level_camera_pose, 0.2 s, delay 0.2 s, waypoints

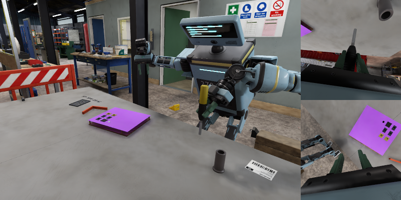R -44 228 1253, 10 92 -37, -97 0 -26, 44. L 213 291 692, -65 71 -26, 38 0 -93, 30. Base. Camera 523, 0 32 95, 100 0 0
R489557563510592463403500474044 L553573423435571474538500407030 B500500500

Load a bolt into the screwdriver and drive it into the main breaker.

L553573423435571473538500408000 B505447500
